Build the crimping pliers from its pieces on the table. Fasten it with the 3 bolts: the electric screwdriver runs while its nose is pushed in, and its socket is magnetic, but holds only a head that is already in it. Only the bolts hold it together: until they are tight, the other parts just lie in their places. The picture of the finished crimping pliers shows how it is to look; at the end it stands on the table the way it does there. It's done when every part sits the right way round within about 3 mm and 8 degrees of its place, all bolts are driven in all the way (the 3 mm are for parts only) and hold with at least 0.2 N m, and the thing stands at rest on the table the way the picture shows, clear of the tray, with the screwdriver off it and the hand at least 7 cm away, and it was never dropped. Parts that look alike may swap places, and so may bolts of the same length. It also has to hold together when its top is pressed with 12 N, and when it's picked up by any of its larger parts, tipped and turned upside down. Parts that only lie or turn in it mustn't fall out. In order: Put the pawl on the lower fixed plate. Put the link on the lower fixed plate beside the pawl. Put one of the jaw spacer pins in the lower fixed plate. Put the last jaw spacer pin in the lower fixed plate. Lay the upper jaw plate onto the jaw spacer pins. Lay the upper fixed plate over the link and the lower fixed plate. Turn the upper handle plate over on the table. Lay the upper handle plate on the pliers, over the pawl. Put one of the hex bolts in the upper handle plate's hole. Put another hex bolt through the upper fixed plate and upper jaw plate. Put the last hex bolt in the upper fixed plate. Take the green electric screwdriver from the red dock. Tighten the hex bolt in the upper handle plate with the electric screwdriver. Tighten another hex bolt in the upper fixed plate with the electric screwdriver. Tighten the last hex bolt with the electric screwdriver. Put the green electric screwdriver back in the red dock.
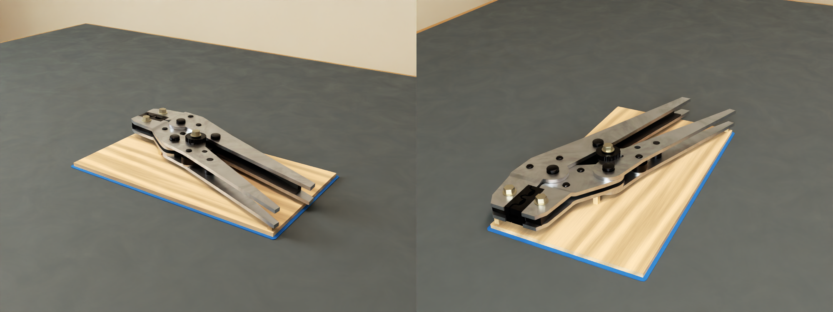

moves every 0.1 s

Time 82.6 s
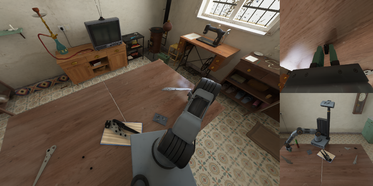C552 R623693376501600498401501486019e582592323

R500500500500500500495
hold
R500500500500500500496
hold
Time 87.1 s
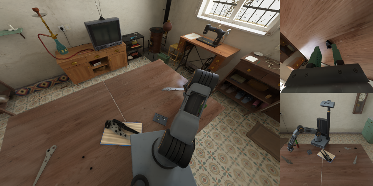C552 R618687375537593503408537486033e571579324

R502499501496500526500
R501499502497500527500
R500499503498499523500
R500500502499499515500
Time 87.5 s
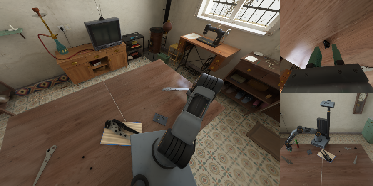C552 R619687376504600499401504486033e578584322

R500500500499499508500
hold
hold
hold
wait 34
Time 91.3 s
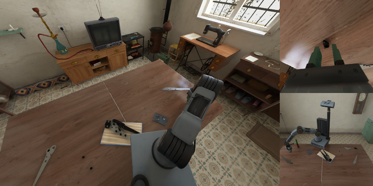C552 R619687376500600498401500485033e579586322

R500502501
R500503501500501500500
R500506501
R500508501
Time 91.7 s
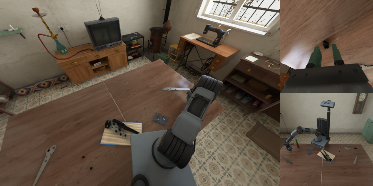C552 R619689376500600498401500486033e580587322

R500510502
R500511502500500499500
R500511501
R500511500
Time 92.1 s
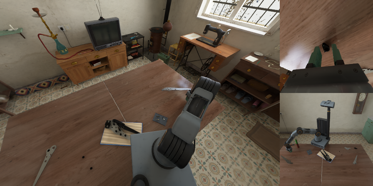C552 R619693377501600498401501486033e580590324

R500510500
R500508500
R500505500
R500503500500501500467
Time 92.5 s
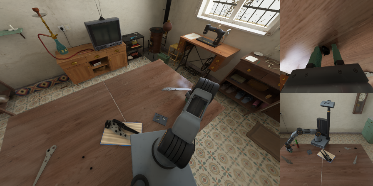C552 R619696377501600498401501486033e580593324

hold
R500501500500500500500
hold
hold
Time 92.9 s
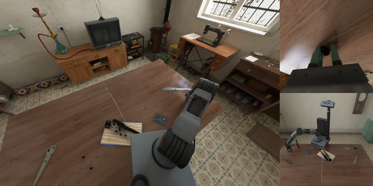C552 R619697377501600498401501486021e581593324

hold
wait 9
R500499500
R500497500
R500494500
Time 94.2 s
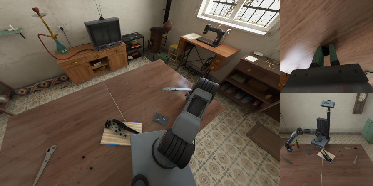C552 R619696377501600498401501486019e580593324

R500487500
R499481500
R497474499500499500500
R492472498500498500500
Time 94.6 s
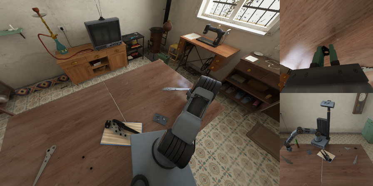C552 R619690377501600498401501486019e579587323

R483471499500496500500
R472474500499494500500
R461481499499492500500
R454488497499490500500
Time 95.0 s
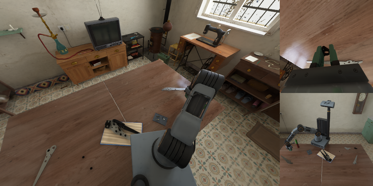C552 R608678376502600498402501478019e572576321

R451493496500489501500
R452495497500489501500
R458497498499490500500
R465497500499492500500
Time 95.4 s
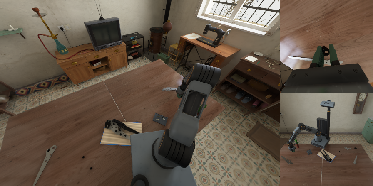C552 R589676375502600498407501463019e562568320

R475498500500494500500
R485497500
R493498500500498501500
hold
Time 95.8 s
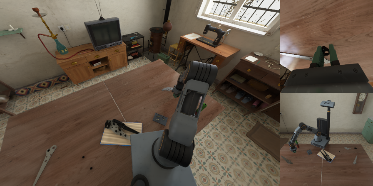C552 R581675375502600498409501458019e559566320

R500500500500500500500
hold
hold
hold
R499500500 B497500504
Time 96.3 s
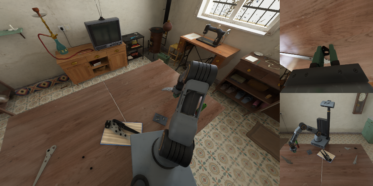C552 R581675375502600498409501458019e559566320

R495500502500499500500 B487500514
R487500504500497500500 B474499528
R478499505500495500500 B462499543
R472499506500494500500 B452498554
